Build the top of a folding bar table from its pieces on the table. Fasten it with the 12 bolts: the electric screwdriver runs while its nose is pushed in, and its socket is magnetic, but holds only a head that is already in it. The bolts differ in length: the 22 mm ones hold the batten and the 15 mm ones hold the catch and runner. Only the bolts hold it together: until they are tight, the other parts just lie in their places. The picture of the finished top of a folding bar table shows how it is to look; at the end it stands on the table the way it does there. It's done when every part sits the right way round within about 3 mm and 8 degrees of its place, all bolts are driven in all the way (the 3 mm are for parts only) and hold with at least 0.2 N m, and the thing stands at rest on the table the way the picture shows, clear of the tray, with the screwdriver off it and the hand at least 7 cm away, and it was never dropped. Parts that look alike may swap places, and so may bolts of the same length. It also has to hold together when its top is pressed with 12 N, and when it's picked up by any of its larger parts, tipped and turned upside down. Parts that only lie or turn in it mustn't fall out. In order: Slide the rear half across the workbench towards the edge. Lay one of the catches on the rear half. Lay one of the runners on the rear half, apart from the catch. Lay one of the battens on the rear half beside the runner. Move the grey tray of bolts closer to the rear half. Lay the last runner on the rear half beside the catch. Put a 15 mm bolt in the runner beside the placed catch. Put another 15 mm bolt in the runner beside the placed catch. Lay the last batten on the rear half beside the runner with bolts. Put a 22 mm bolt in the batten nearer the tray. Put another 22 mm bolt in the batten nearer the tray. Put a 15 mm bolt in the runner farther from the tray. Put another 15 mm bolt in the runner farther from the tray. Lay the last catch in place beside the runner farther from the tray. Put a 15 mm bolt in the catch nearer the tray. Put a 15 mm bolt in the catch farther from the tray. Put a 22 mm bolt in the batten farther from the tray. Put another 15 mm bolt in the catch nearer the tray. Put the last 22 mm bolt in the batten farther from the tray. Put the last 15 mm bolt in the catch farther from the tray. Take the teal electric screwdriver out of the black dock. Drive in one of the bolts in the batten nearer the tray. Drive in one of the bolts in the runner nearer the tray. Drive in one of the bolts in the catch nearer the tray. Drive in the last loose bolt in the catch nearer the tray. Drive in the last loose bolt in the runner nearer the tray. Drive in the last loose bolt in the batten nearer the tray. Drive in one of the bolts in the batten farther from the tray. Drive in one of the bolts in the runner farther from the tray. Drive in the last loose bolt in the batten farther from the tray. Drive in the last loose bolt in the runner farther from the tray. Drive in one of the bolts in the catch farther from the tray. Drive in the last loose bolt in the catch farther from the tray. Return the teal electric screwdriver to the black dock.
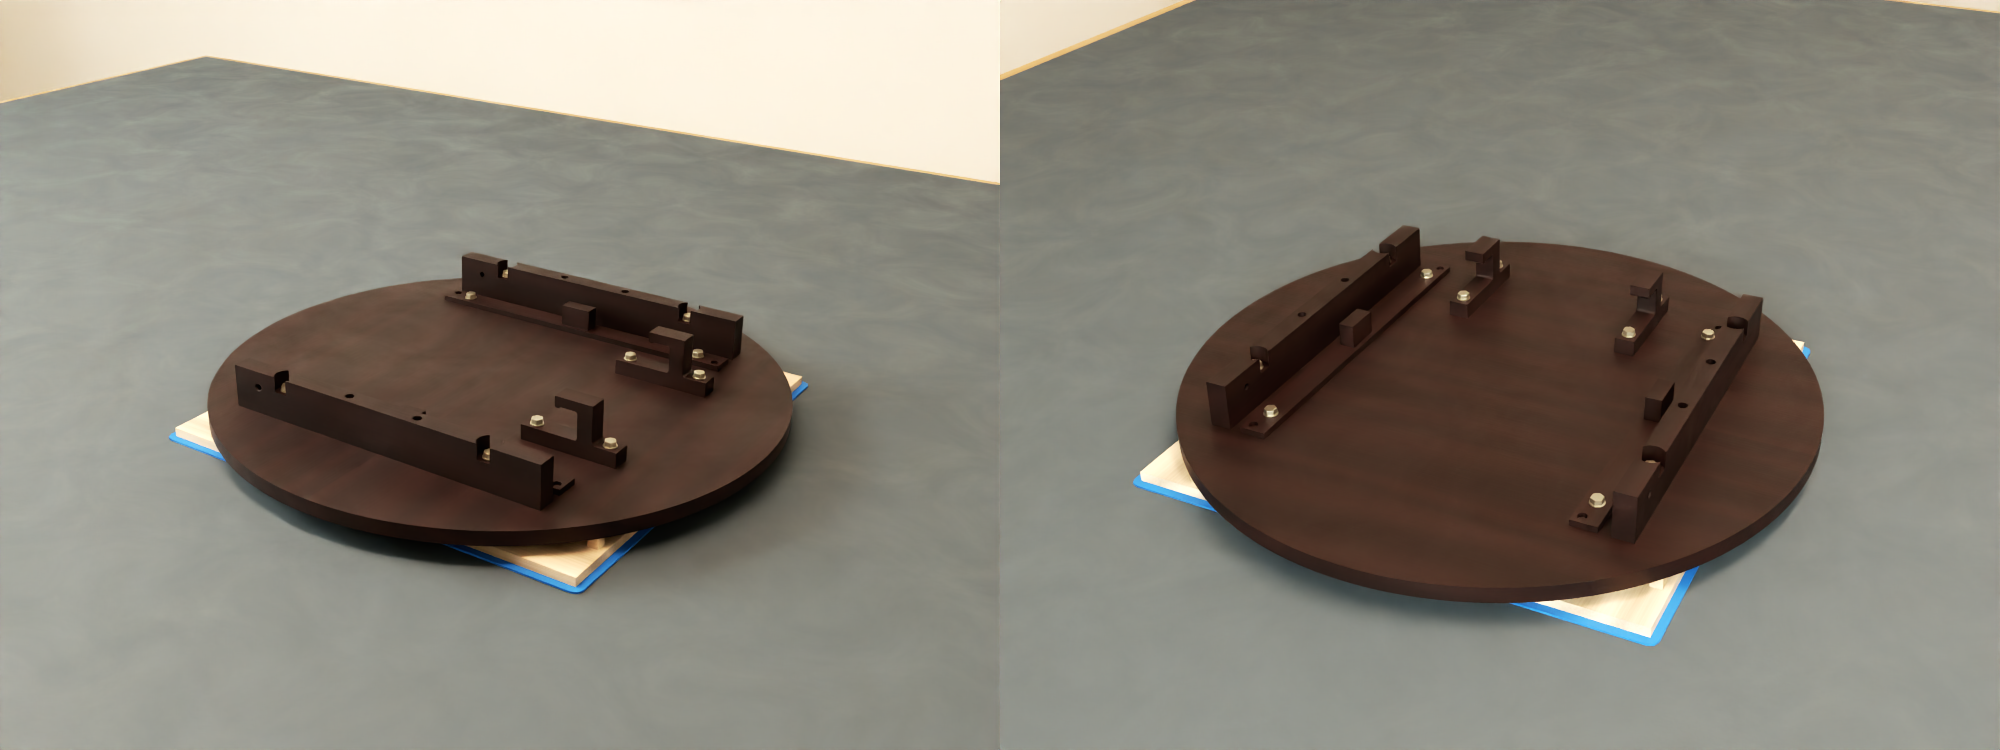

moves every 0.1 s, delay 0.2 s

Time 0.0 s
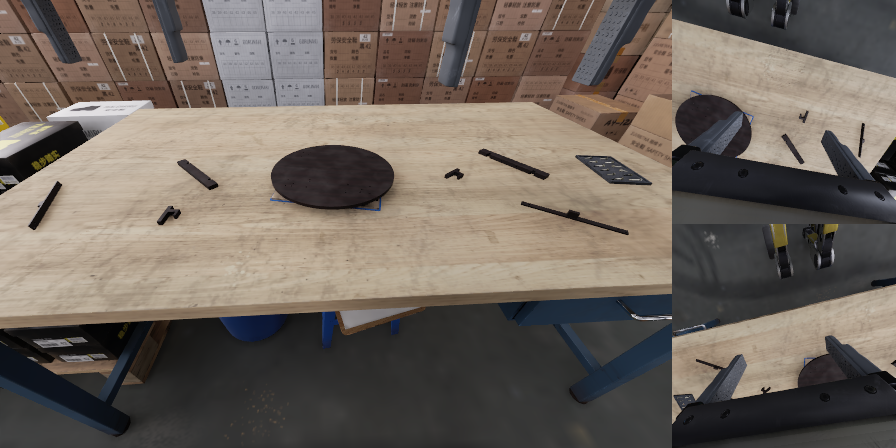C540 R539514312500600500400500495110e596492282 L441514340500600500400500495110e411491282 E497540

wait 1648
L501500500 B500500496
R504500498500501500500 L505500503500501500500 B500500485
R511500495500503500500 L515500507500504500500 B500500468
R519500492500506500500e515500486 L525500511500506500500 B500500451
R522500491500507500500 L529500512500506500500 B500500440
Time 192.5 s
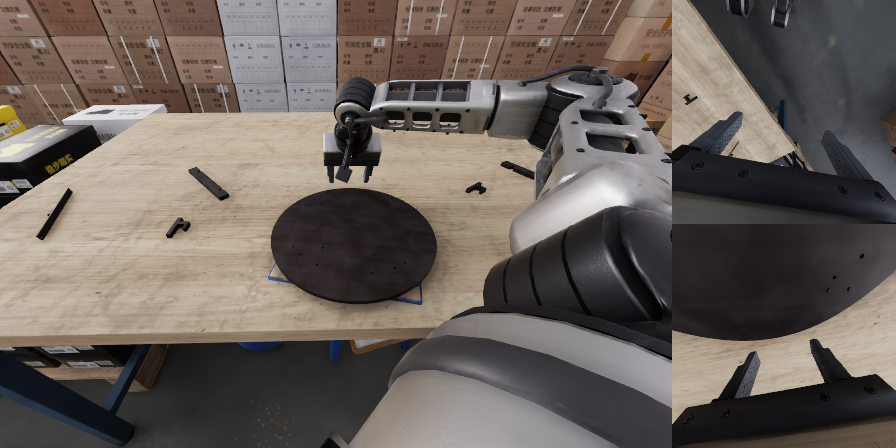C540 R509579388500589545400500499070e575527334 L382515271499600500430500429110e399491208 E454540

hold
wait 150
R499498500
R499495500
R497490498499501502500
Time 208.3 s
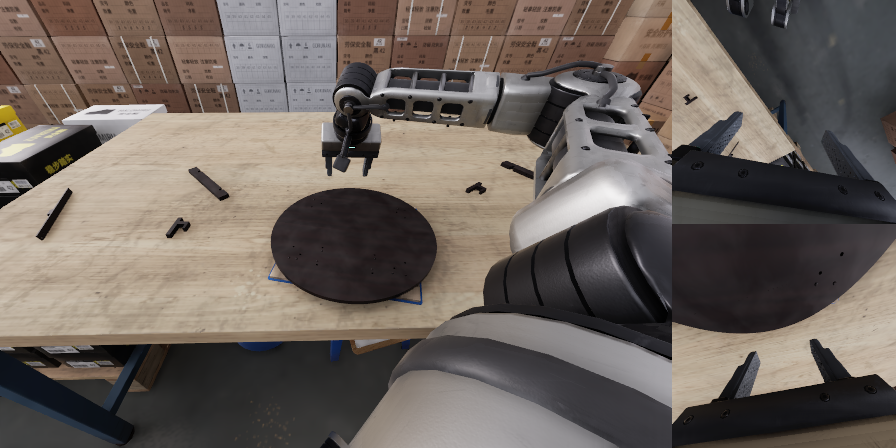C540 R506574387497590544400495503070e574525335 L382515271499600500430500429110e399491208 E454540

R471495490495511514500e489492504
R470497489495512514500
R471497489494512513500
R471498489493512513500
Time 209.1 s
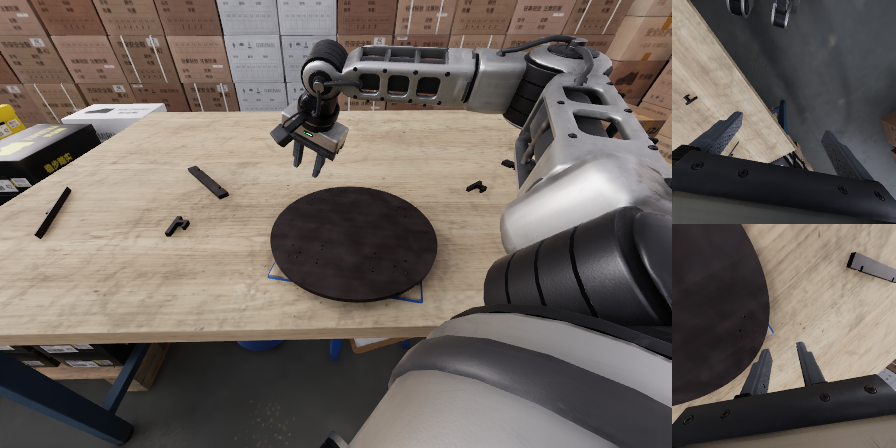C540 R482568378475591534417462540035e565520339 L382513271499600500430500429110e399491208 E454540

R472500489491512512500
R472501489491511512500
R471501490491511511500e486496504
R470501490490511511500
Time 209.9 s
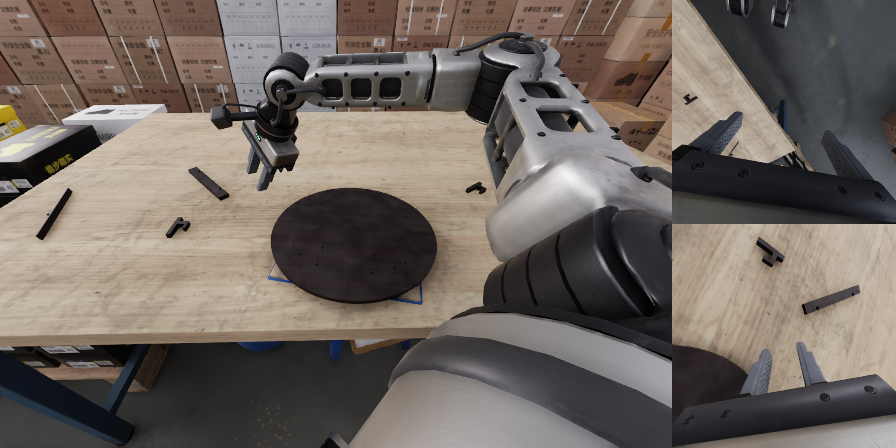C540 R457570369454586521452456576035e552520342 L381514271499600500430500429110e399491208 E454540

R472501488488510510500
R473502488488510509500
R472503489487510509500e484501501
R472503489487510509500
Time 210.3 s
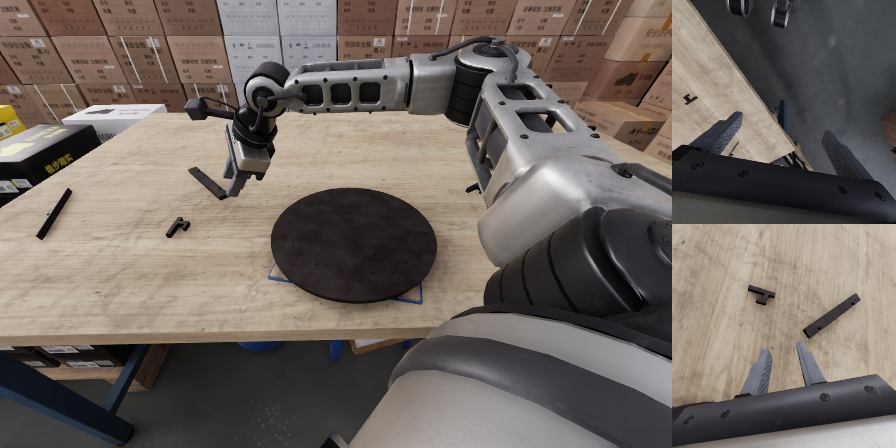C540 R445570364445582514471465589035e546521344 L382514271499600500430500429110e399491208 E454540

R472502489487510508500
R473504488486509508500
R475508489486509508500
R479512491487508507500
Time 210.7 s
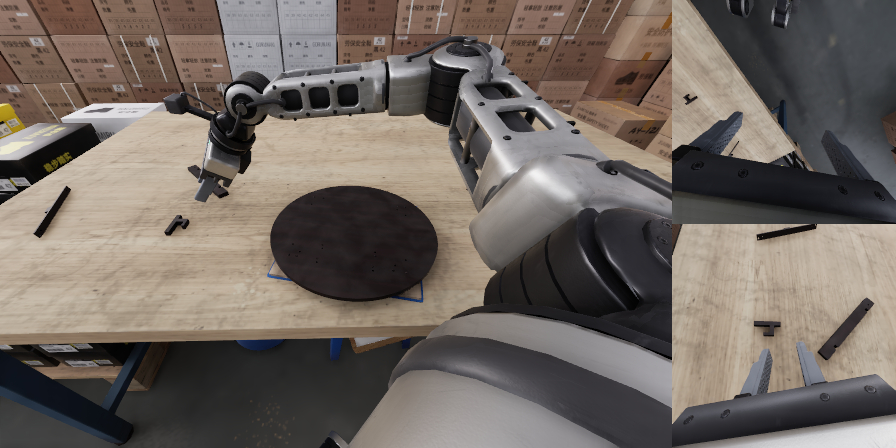C540 R433570359436577508489481598035e538522344 L381513271499600500430500429110e399491208 E454540

R483514493490506505500
R489515496494504504500
R494512498497502502500
R498507500
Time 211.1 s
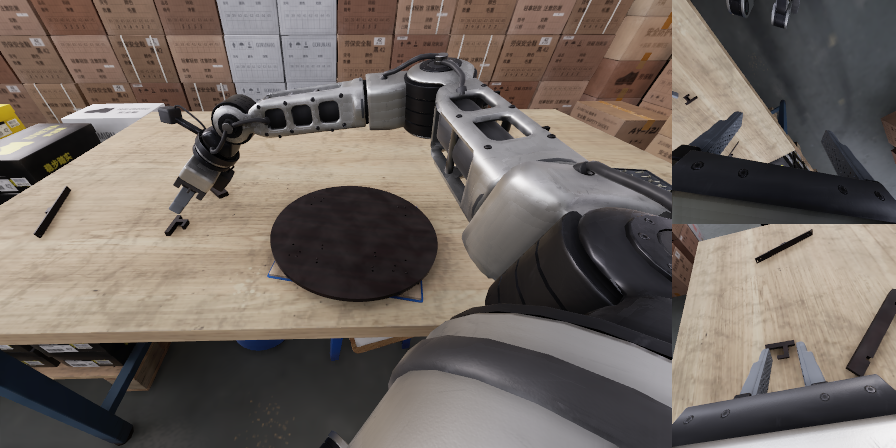C540 R424576355430571502501498600035e533526345 L382513271499600500430500429110e399491208 E454540

hold
R500501500
hold
hold
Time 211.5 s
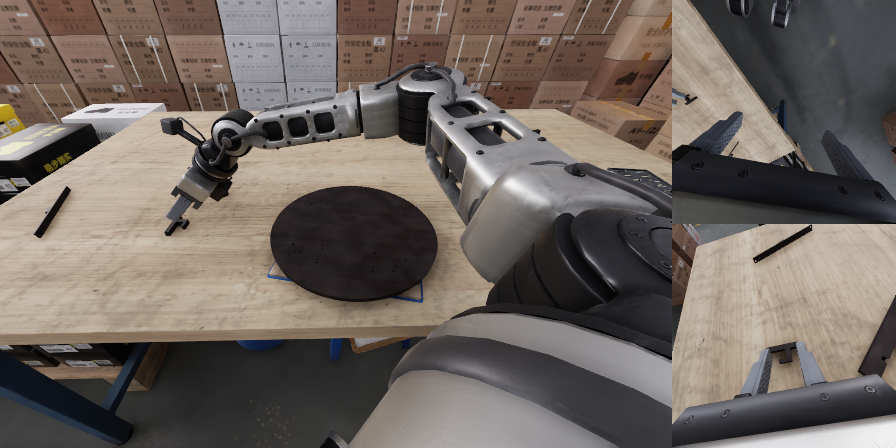C540 R423578355429571502502500600035e532527345 L382513271499600500430500429110e399491208 E454540

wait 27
R500501499
R499504498
R498507498
R498510498
R499511498
R500511499
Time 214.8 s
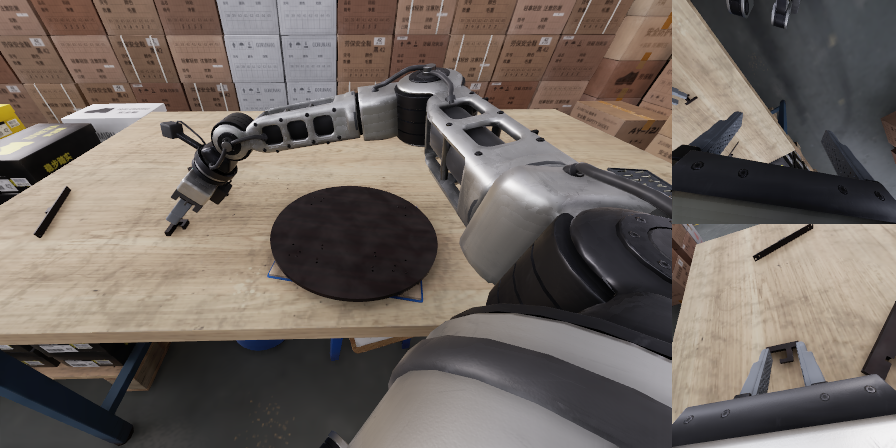C540 R423580354429571502502500600035e532528345 L382513271499600500430500429110e399491208 E454540

R500510500
R500508501
R500505501
hold
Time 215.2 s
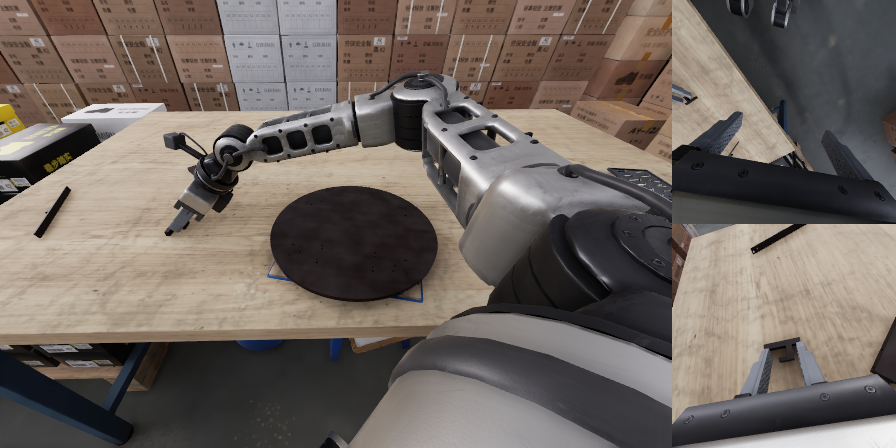C540 R422585354429571502502500600035e531530345 L382513271499600500430500429110e399491208 E454540

hold
R500500500499500500491
hold
R500501500500500500491
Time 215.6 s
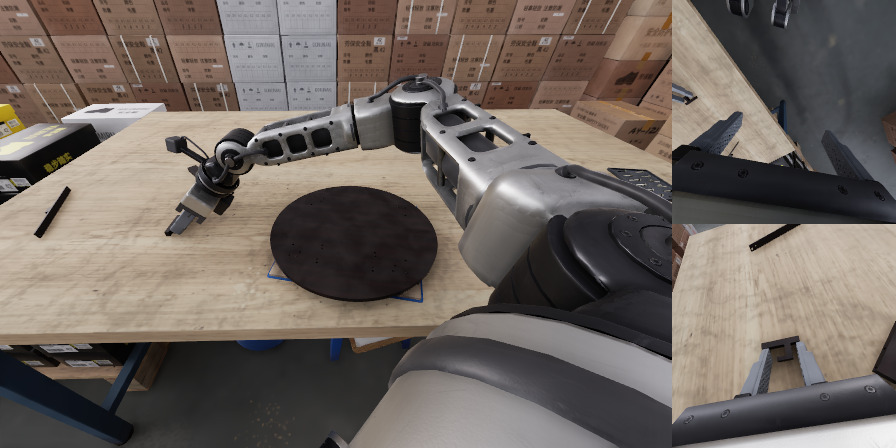C540 R422586354429571501502500600028e531530345 L382513271499600500430500429110e399491208 E454540

hold
R500501499500500500491
hold
hold
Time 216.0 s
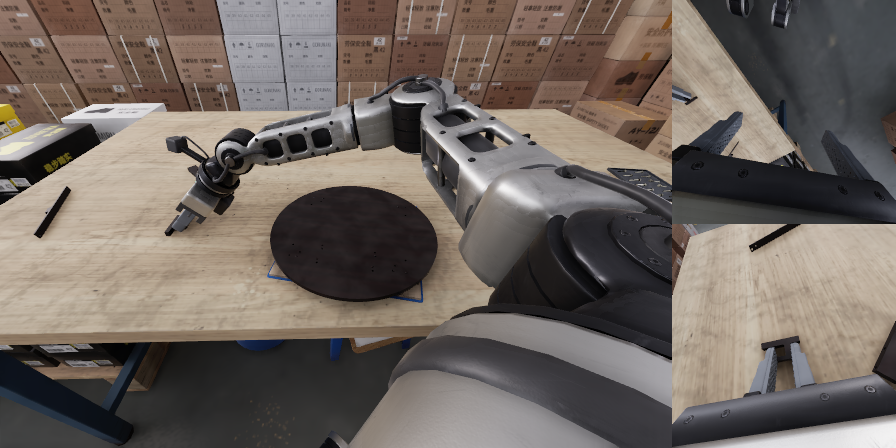C540 R422586354429571501502500600020e531530345 L382513271499600500430500429110e399491208 E454540

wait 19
R500500500
R500498500
R500495499
R501487499
R503480498
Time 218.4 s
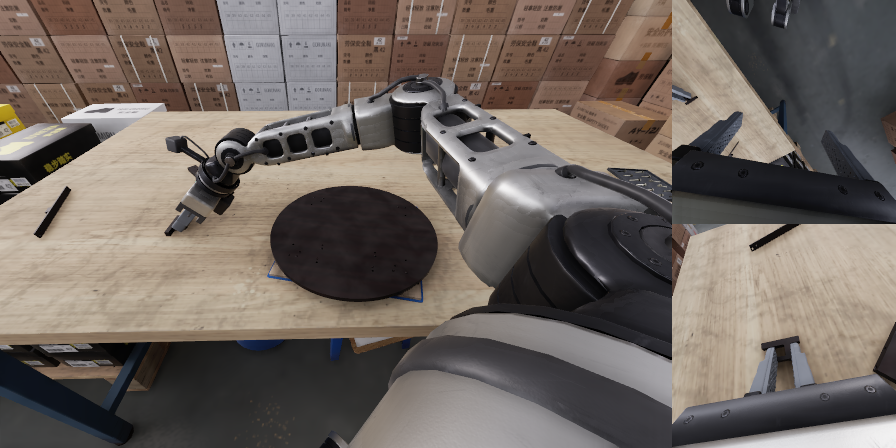C540 R422585354429571501502500600020e531530345 L382513271499600500430500429110e399491208 E454540

R507477495e509486500
R511478491
R516483488
R520490486
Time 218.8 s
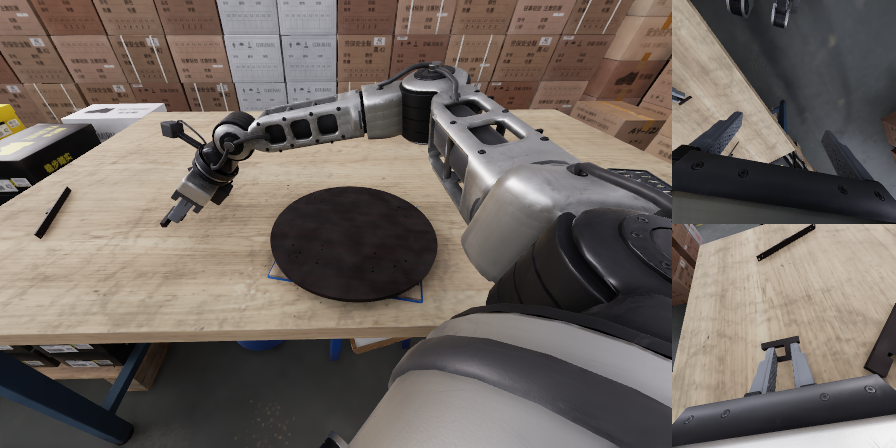C540 R425577352429571501502500600020e535526345 L382514271499600500430500429110e399491208 E454540

R519495487
R515498489
R510501493
R506502496
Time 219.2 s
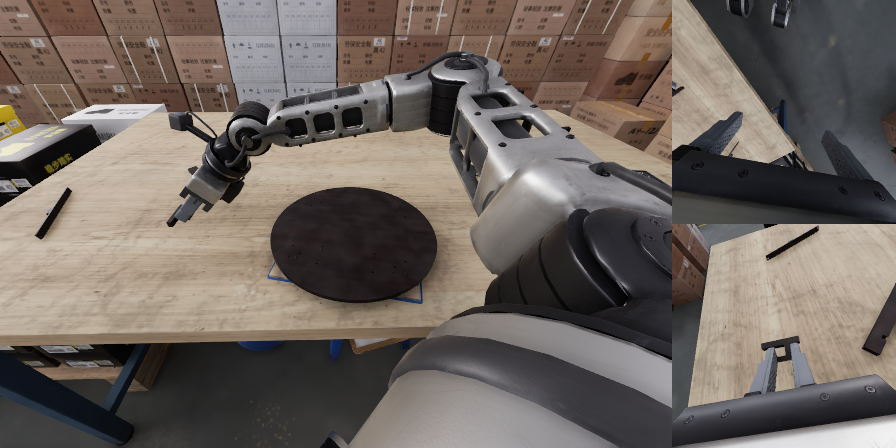C540 R433574346429571501502500600020e543524344 L382514271499600500430500429110e399491208 E454540

R503501498
hold
hold
hold
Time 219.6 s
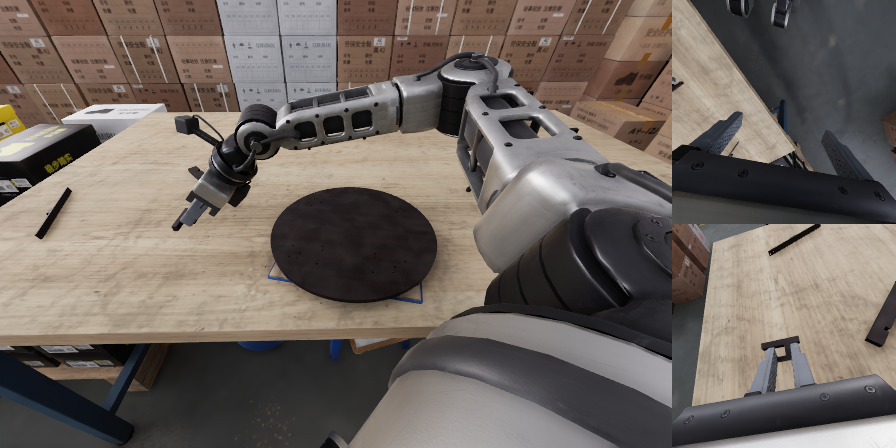C540 R435574345429571501502500600020e545524344 L382514271499600500430500429110e399491208 E454540

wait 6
R500496500e500494500 L500496500
R500489500e500487500 L500489500
R500481500e500480500 L500481500e500482500
R500477500e500475500 L500476500e501477501
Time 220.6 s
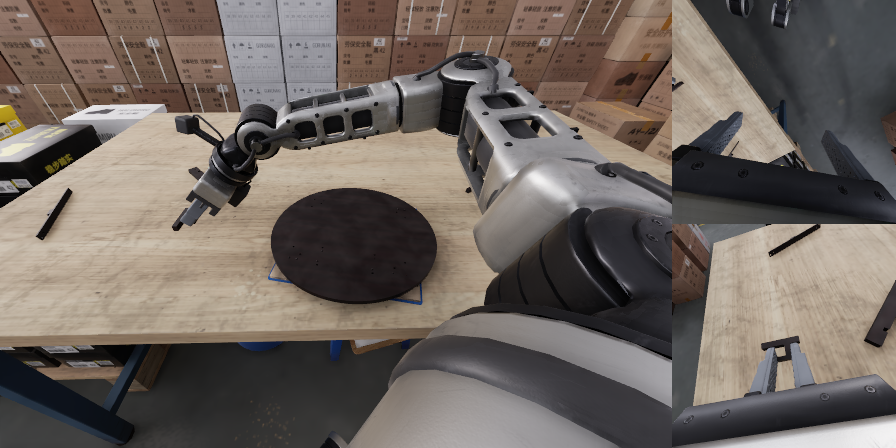C540 R435574345429571501502500600020e545524344 L382514271499600500430500429110e399491208 E454540

R500472500e500471500 L500472500e500472500
R500470500e500469500 L500469500e499469499
R500469500e500469500 L500469500e498468499
R500471500e500470501 L500471500e496468498
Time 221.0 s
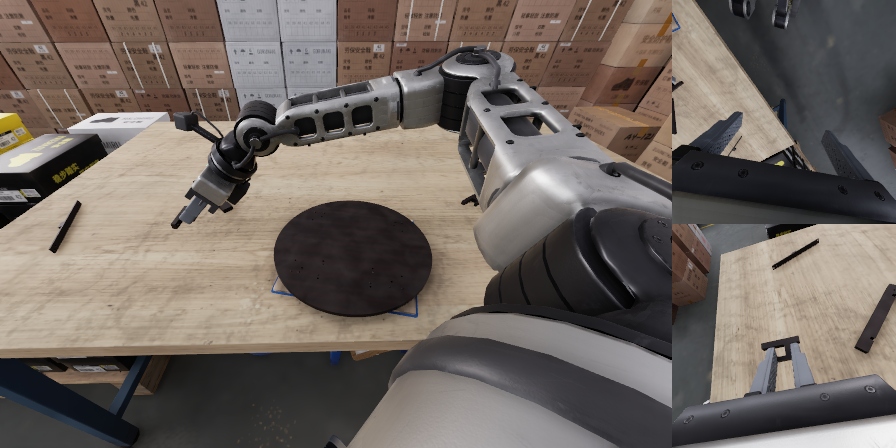C540 R435572345429571501502500600020e545522344 L381512271499600501430500429110e400490209 E454540

R500474500e500474501 L500475500e494471498
R500481500e500480502 L500480501e492476497
R500488500 L500487501e492483497
Re500495502
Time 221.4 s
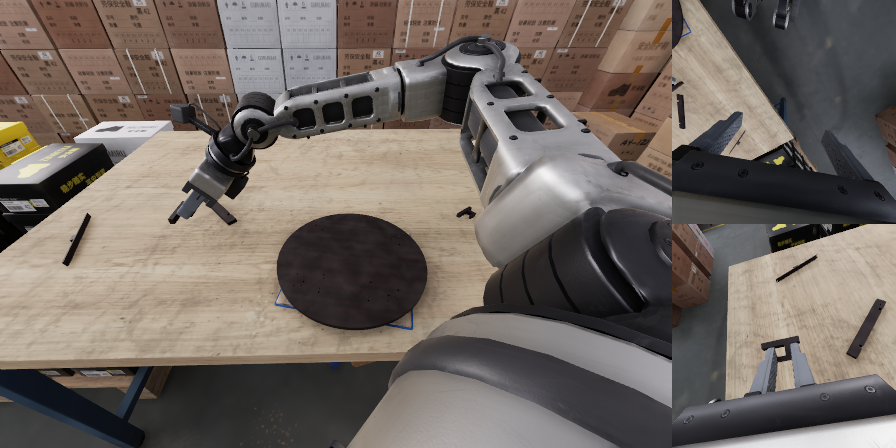C540 R435571345429571501502500600020e545520344 L382511271499600501430500429110e401489209 E454540

hold
hold
hold
hold
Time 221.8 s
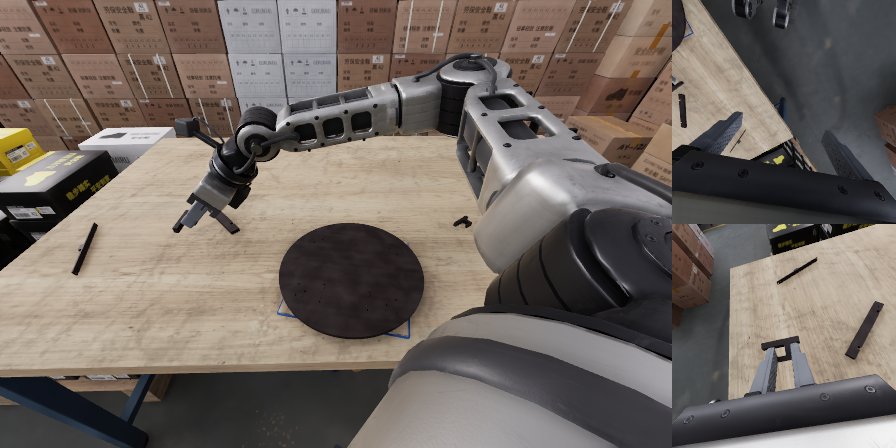C540 R435575345429571501502500600020e545524344 L381515271499600500430499429110e399491208 E454540

hold
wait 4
B500500502
R497500498500499500500 L499500497500499500500 B500500509
R491500494500498500500 L497500490500498500500 B500500520
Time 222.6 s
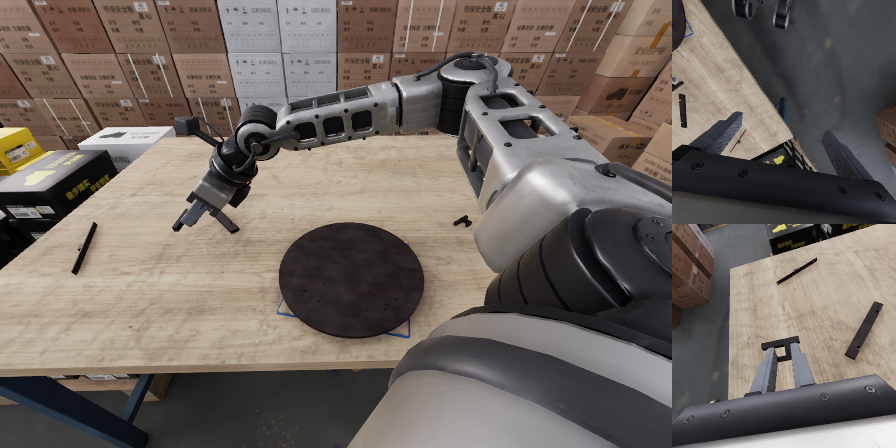C540 R435575345429571501502500600020e545524344 L381514271499600500430500429110e399491208 E454540

R484500490500496500500 L493500483500497500500 B500500532
R480499487500495500500 L492500479500496500500 B500500543
R480500486500495500500 L493500478500495500500 B500500552
R482500487501496500500 L494499479500495500500 B500500560
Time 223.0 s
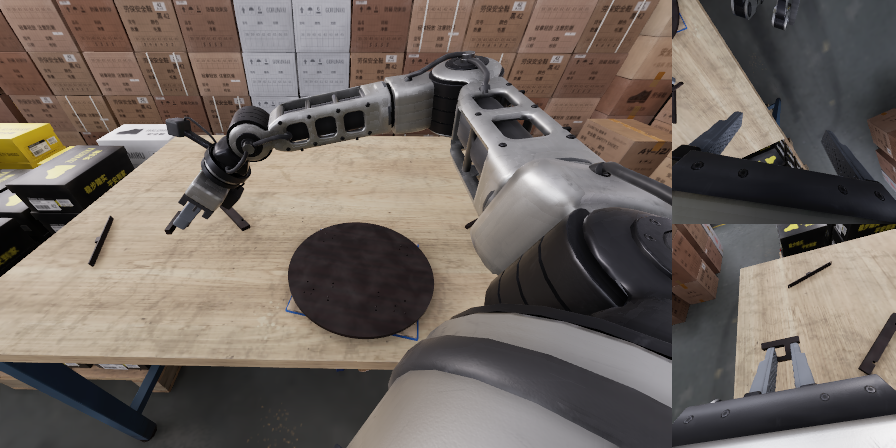C540 R430575342429571498498501600020e537524345 L380514266499600500432499426110e398492200 E454540

R484499488501496500500 L495499481500496500500 B500500567
R486499490500497500500 L496500484500496500500e501500486 B500500573
R489500491500497500500 L497500487500497500500 B500500576
R492500493 L498499490500498500500 B500500578
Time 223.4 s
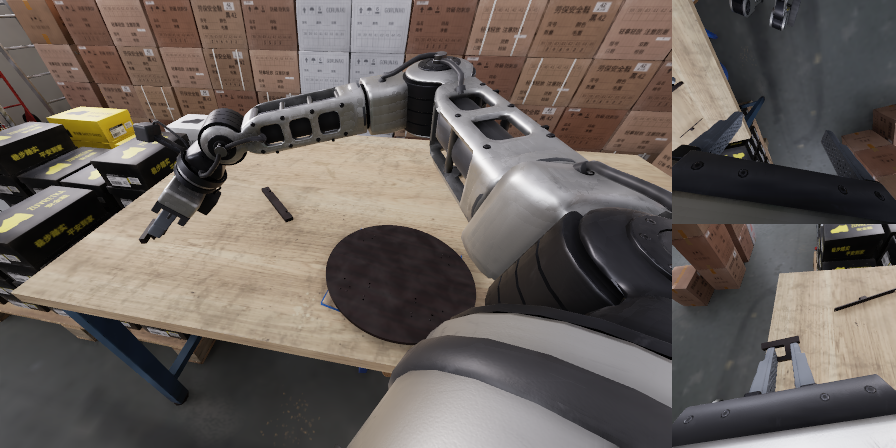C540 R422574337430571494491500600020e528524345 L377514257499600500438500422110e397492192 E454540

R495499496500499500500 L499499493 B500500578
R497500498 L499500497 B500500576
R501500501 L500500501 B500500573
R504500503500501501500 L501500505 B500500568
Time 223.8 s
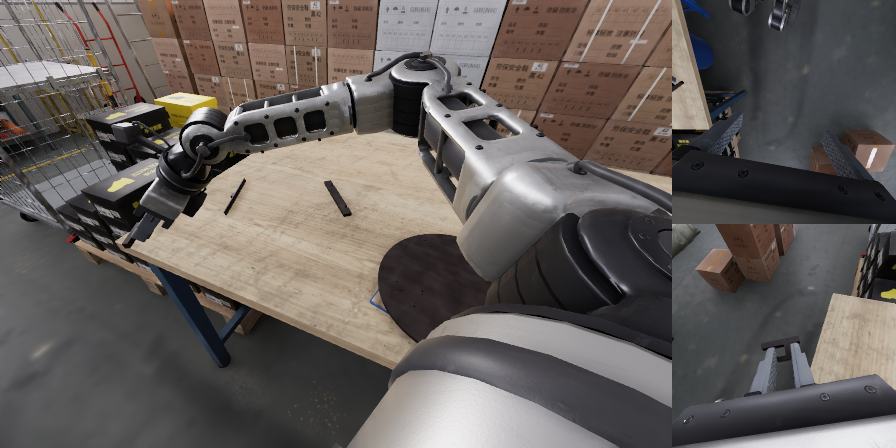C540 R419574334430571492488500599020e525524345 L376513253499600501440500420110e397492189 E454540

R507500505500502501500e507497500 L503500508500501500500 B500500562
R510500508500502500500 L503500511500503500500 B500500553
R513499510500503500500 L504500514500503500500 B500500544
R515500511500504500500 L505499518499504500500 B500500534
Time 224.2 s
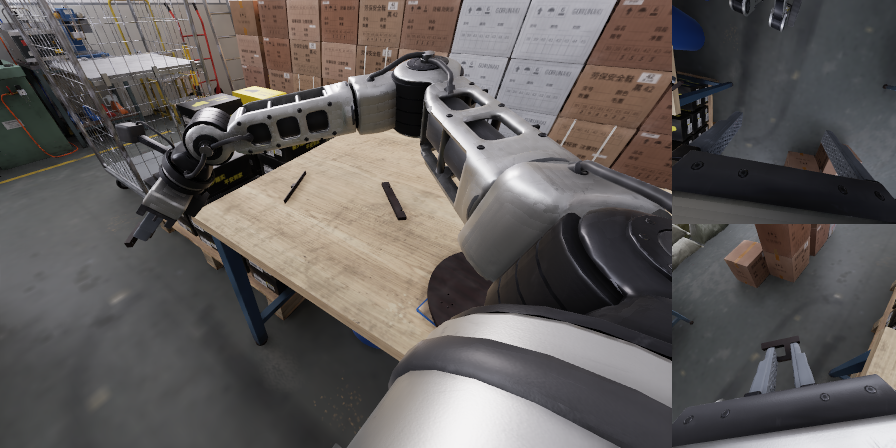C540 R421573336430571493490500600020e529523345 L377513256499600501439500421110e397491193 E454540

R517500512500504500500 L506500519499504500500 B500500524
R519500514500504500500 L506501521500505500500 B500500512
R520500514500505500500 L507500522501505500500
R518500511499504500500 L507500520500504500500
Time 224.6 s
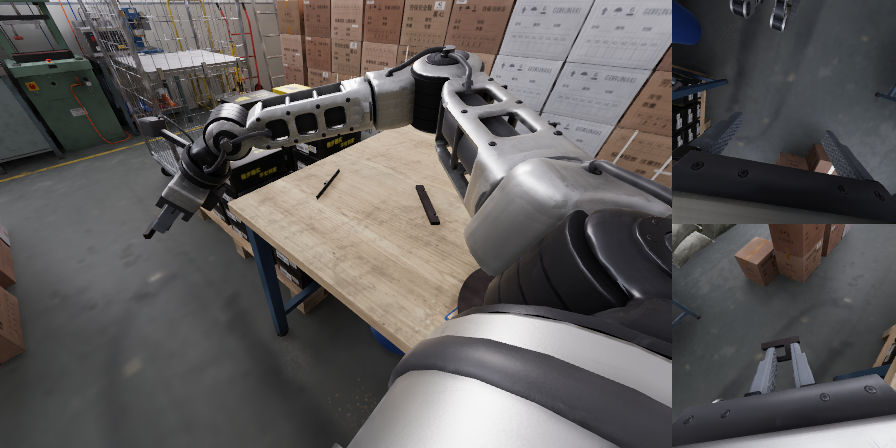C540 R428573341429571497496500600020e539523345 L379513263499600500434499425110e398490203 E454540

R513500507499503500500 L505500513500503500500
R506500504 L502500506
R502500501
L500500501
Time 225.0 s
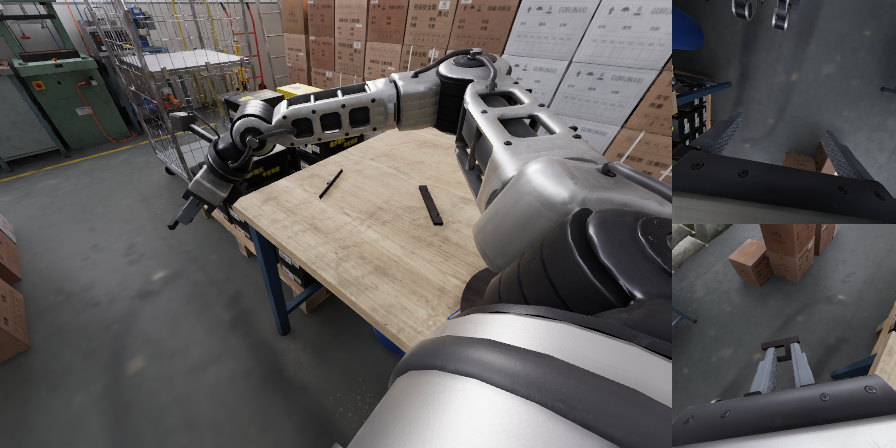C540 R434573345429571500501501600020e545523344 L381513270499600500430500429110e399490208 E454540

hold
hold
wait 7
B503500500
B512500500
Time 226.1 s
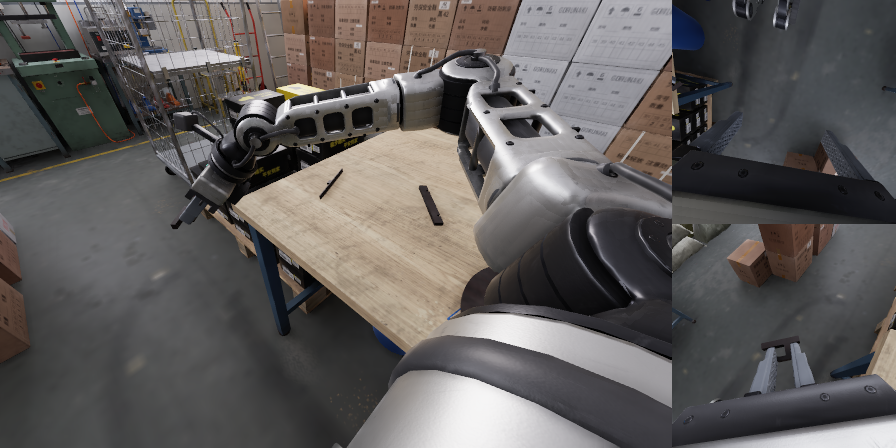C540 R435573345429571500501501600020e545523344 L381513271499600500430500429110e400490208 E454540

B524500500
B537500499
R500501501 L499501502 B548500499
B556500499
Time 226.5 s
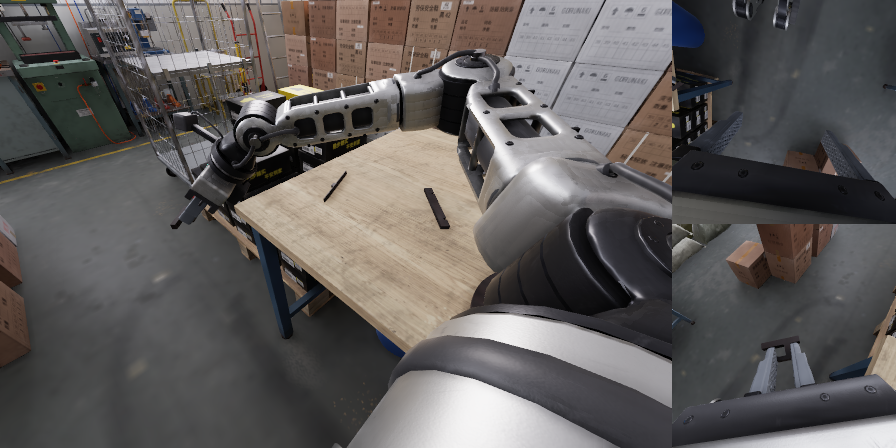C540 R435573345429571501501500600020e545524344 L381513271499600501430500429110e399490208 E454540

B561500499
B564500499
B563500499
B560500499
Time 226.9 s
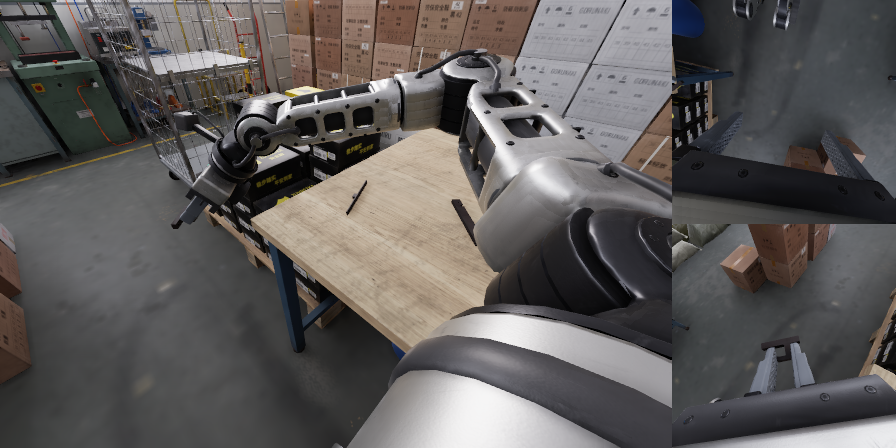C540 R435573345429571501501501600020e545524344 L382513271499600501430500429110e400490208 E454540

R500500500 B554500500
L500500499 B546500500
B535500499
L501499499 B523500499
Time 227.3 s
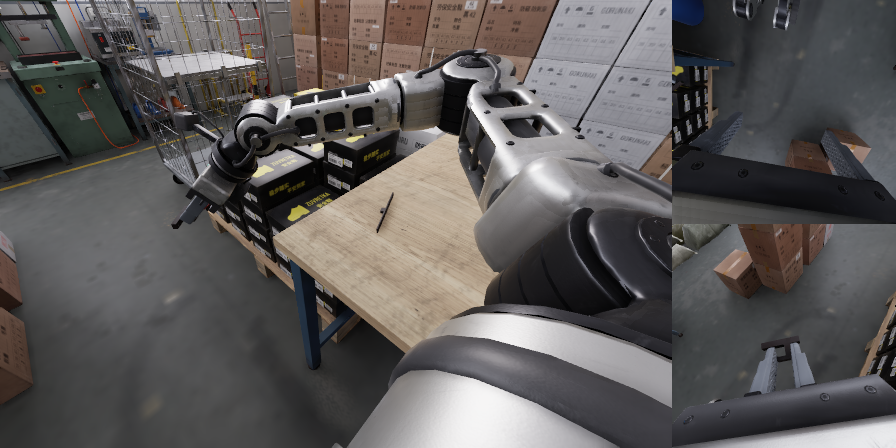C540 R435573345429571500501501600020e546524344 L382513271499600500430500429110e400490208 E454540

B510500500
B502500498
R503499500 L502499501 B499500493
R506500504500502500500 L503500506500501500500 B500500487
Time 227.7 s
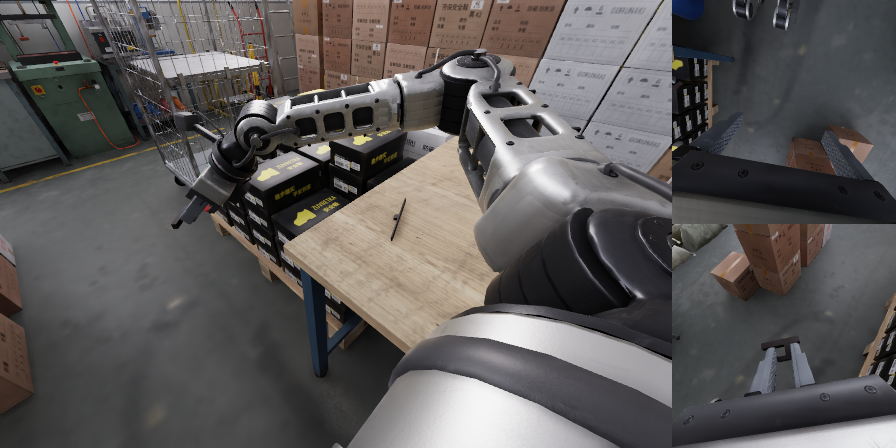C540 R435573345429571500501501600020e545524344 L381513271499600500430500429110e400490209 E454540

R509500506 L504501510500503500500 B500500481
R511500506500502500500 L504500511500503500500 B500500475
R512499506500503500500 L505500511500503500500 B501500469
R512500507500503500500 L505500512 B501500464
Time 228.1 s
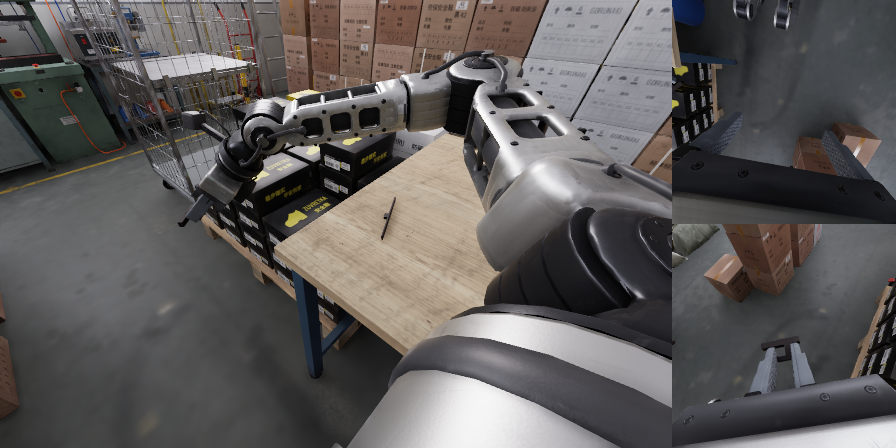C540 R438573347429571502504501600020e549524344 L383513274499600501428500431110e401490212 E454540

R511501507500502500500 L504501512500502500500 B500500459
R511500505500502500500 L505500511500503500500 B500500454
R511500505500503500500 L506499510500503500500 B500500448
R510500505500503500500 L505500510500502500500 B500500444
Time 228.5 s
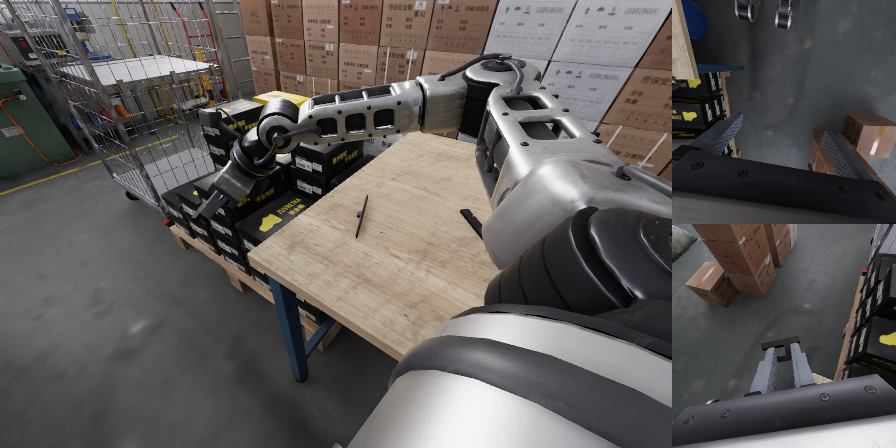C540 R443573350429571505508500600020e554525343 L385513279500600500425500434110e403490217 E454540

R510500505500502500500 L504500510500502501500 B500500439
R510500504500502500500 L504500508500502501500 B500500435
R509500504500502500500 L504500508500502500500 B500500432
R508500504 L504500507500502500500 B500500429
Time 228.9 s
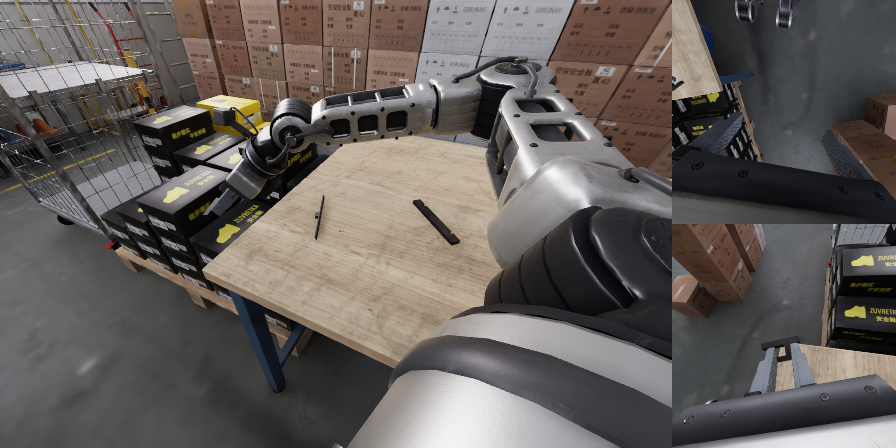C540 R448573352430570508512501599020e558525342 L387513283499600500423499436110e405490221 E454540

R507500504500502500500 L504500507500502500500 B500500425
R507500503 L504500507 B500500422
R507500503500501500500 L503500506501501500500 B500500420
R506499502500501500500 L503500505 B500500418
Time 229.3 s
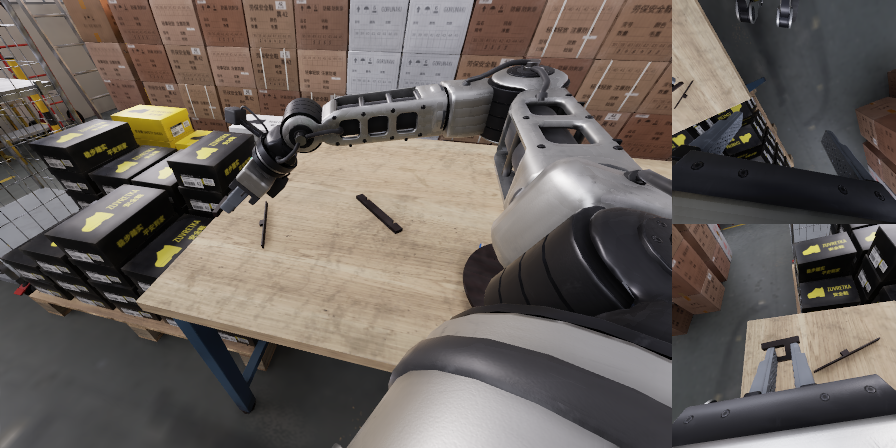C540 R451573353430570510514501599020e561526341 L389513286500600500422500438110e407490224 E454540

R504499501500501500500 L502500504500501500500 B500500416
R503500501500501500500 L502500503 B500500415
R503500502 L501500502500501500500 B500500415
R502500501 L501499501 B500500415
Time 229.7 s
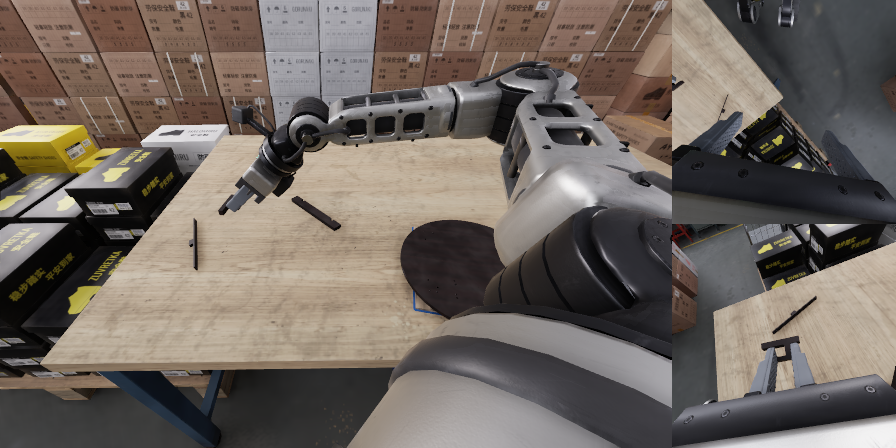C540 R453573354430570511515501599020e563526340 L390513288500600500421500439110e408490226 E454540

L501499501 B500500415
B500500415
L500500500 B500500416
L499500499 B500500417
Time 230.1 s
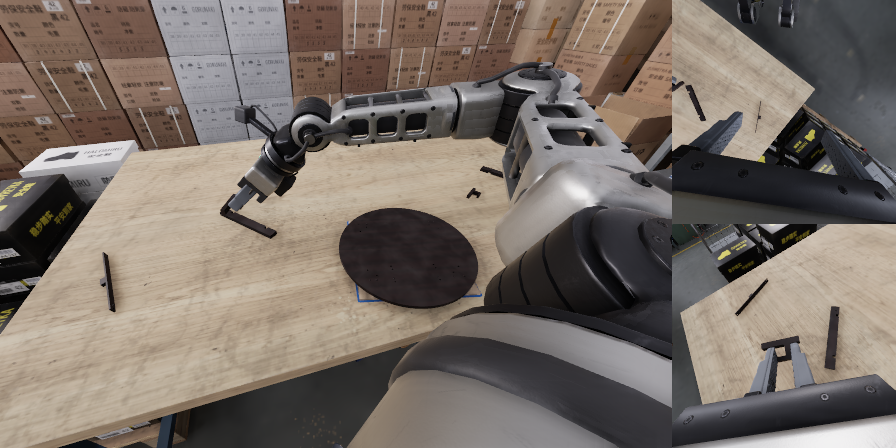C540 R454573354430570511516501599020e564526340 L390513289500600500420500440110e408490227 E454540

R498500499 L499500498 B500500419
R497500498 L498500497 B500500421
R496500498 L498500496500499501500 B500500424
R495500498500499500500 L498500495 B500500427
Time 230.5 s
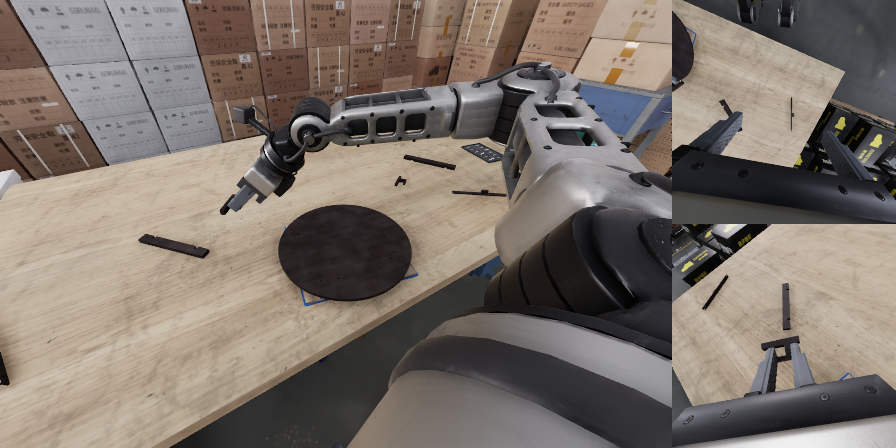C540 R453573354430570511516501599020e563526340 L390513288500600500420500439110e408490226 E454540

R494500498500498500500 L497500495500499500500 B500500430
R493500497 L496500494501498500500 B500500434
R493500497500499500500 L496500493 B500500438
R492500496500498500500 L497500492500498500500 B500500442
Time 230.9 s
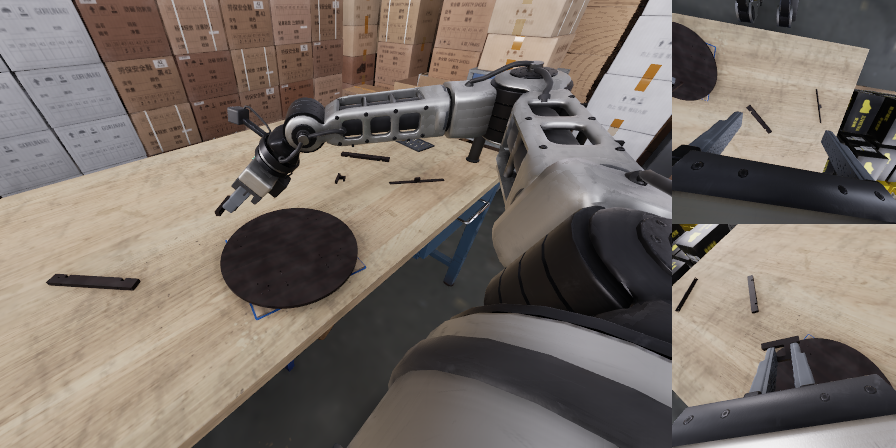C540 R451573353430570509514501599020e561526341 L388513286499600500422500438110e406490223 E454540

R491500496500498500500 L496500493 B500500446
R491500496500498500500 L496500492500498500500 B500500451
R491500495500498500500 L495500491500498500500 B500500457
R490500494500498500500e489495502 L495500490500498500500 B500500462
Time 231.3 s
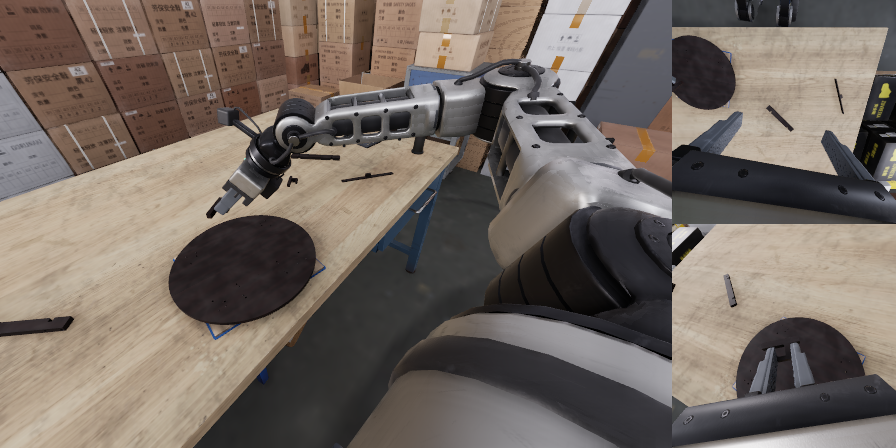C540 R447573351429570507511501599020e557526342 L387513282499600500423499436110e404490220 E454540

R489500495500498500500 L495500490500497500500 B500500467
R489499495500497500500 L495500489500497499500 B500500473
R489499494500497500500 L496500489500498499500 B500500479
R489500494500497500500 L495500489500498500500 B500500484
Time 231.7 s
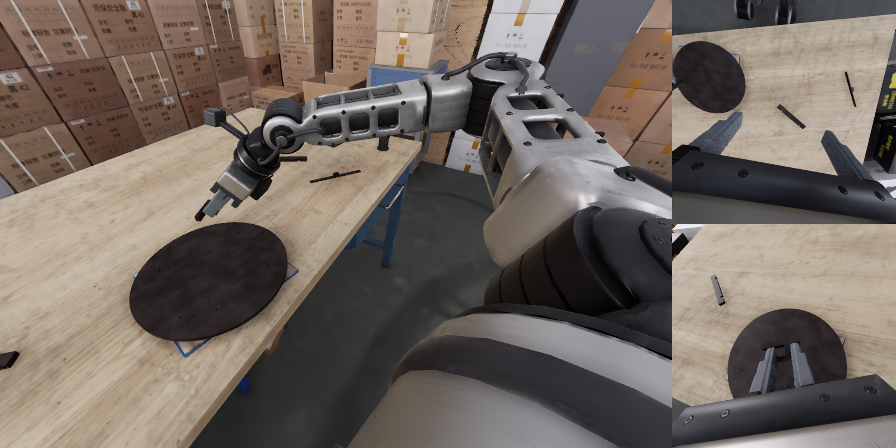C540 R442573349429570505507501600020e553524343 L385512278499600500426500433110e402490216 E454540

R489500494500498500500 L495500489500497500500 B500500490
R489500494500498500500 L495500488500497500500
R489500493500497500500 L496500488500498500500e497497487
R491500494 L496500491500498500500
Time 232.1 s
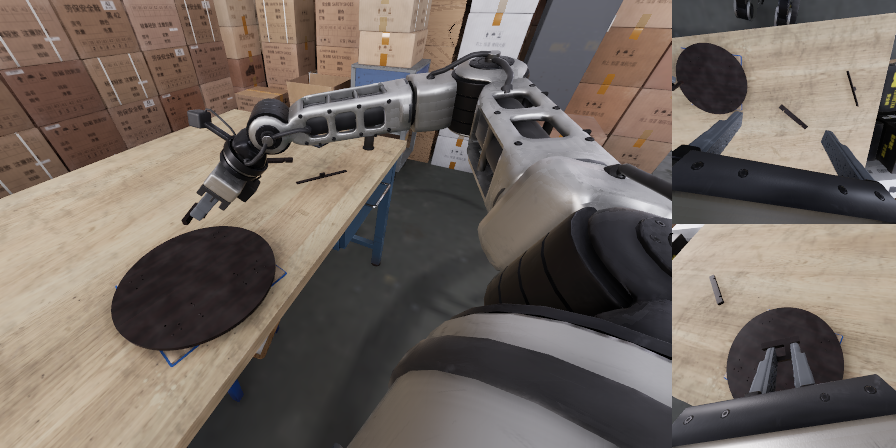C540 R437573347429570502504501600020e548524344 L382512273499600500429500430110e400490211 E454540

R495500497500499500500 L498500495
hold
R499500500
hold
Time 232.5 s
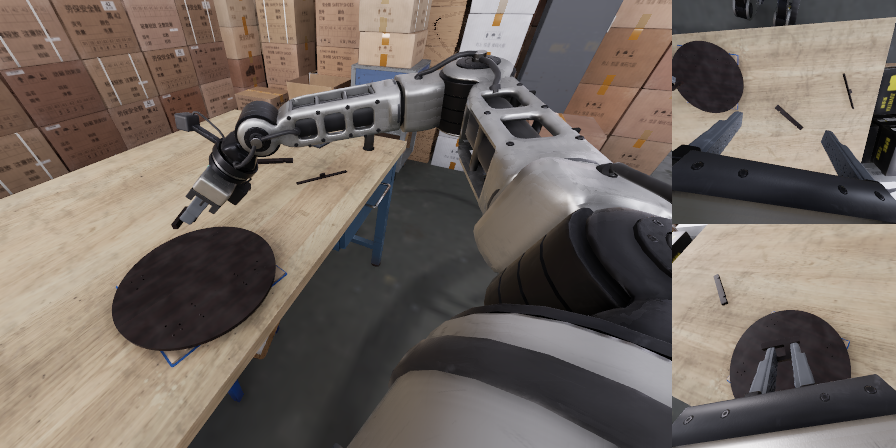C540 R435573345429571500501501600020e545524344 L381513271499600500430500429110e400490208 E454540

L500500500
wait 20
R500497500
R500493500
R500488500497502500500
R500486499494504499500
